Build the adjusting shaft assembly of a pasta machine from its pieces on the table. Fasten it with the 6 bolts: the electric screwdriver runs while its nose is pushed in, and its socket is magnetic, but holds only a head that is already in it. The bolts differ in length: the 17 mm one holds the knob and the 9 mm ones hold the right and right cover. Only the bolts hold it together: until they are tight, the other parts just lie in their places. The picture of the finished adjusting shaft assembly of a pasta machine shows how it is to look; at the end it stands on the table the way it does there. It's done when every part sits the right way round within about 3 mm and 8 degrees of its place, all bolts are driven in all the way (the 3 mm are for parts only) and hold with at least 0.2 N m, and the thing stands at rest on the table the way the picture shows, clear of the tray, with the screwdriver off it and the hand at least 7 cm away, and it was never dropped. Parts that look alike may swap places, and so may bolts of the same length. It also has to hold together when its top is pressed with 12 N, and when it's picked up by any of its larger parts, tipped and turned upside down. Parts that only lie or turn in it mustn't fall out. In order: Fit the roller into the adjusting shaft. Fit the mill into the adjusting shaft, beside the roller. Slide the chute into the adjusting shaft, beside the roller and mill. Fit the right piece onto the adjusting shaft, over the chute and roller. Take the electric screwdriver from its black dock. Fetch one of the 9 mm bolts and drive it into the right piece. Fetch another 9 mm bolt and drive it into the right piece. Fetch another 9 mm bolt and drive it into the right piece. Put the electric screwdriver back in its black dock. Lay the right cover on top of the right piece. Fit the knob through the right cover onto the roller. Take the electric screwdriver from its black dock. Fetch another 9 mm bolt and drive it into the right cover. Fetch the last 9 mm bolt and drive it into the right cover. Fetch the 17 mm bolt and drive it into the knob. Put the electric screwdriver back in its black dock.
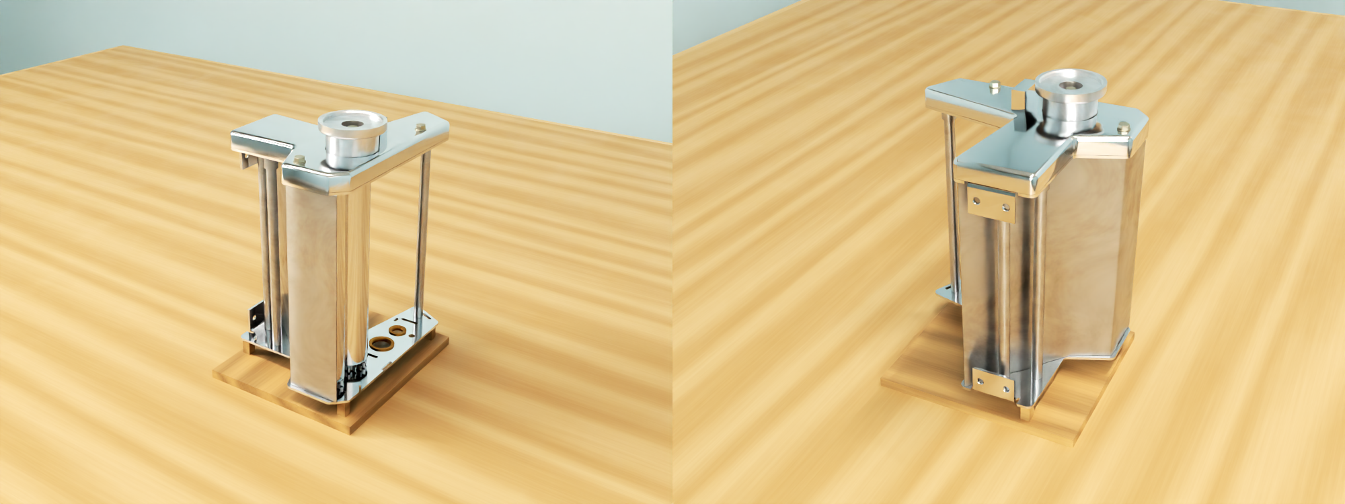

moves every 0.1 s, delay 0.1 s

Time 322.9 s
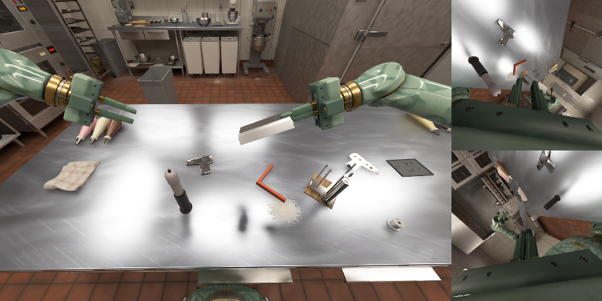C546 R538557330409541498539585465001e625536269 L433561341575562524545426550018e369542260 E500546

R529501495507495483500 L462509508499493518500
R529501494507495483500 L462508509499493517500
R529500494506495482500 L461507509500493517500
R529500495506494482500 L461507509500494517500
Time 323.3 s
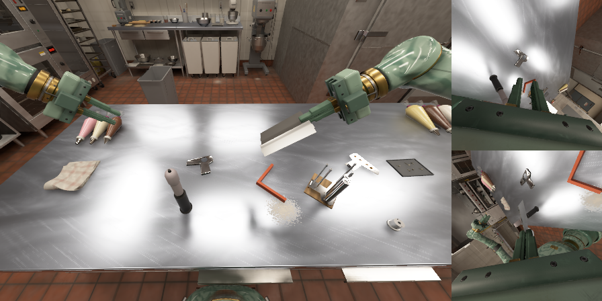C546 R551558328423563498562575476001e627530265 L417565345554578530556439556018e368539259 E500546

R530501495506494482500 L467507508500495515500
R530501495505493483500e500485495 L476506506500496511500
R531499494505493483500 L487503503500498507500
R531498493505493482500
